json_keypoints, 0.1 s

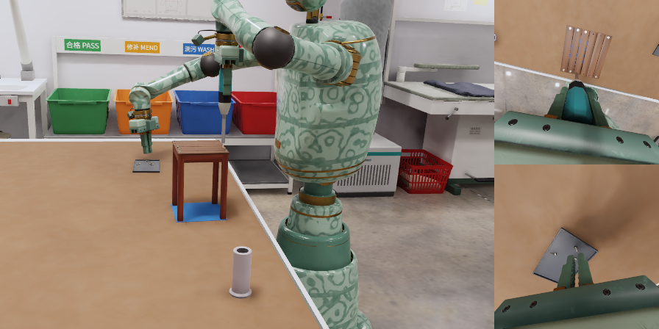R 555 -361 50, -12 12 -99, -71 -71 0, 7. L 361 164 365, 0 0 -100, 2 -100 0, 34. Base. Camera 620 1620 588, -21 -94 -28, -98 21 5
{"right": {"points": [569.0, -375.6, 168.4, 564.6, -351.0, 50.2, 545.1, -370.4, 50.1]}, "left": {"points": [361.1, 164.1, 485.0, 361.0, 137.0, 365.1, 360.2, 191.0, 365.0]}, "base": [0.0, 0.0, 0.000]}

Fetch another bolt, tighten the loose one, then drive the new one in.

{"right": {"points": [568.7, -375.6, 168.5, 564.8, -350.6, 50.4, 544.5, -370.8, 50.2]}, "left": {"points": [360.9, 163.3, 485.3, 360.7, 153.4, 365.3, 360.4, 173.4, 365.3]}, "base": [0.0, -0.1, 0.000]}
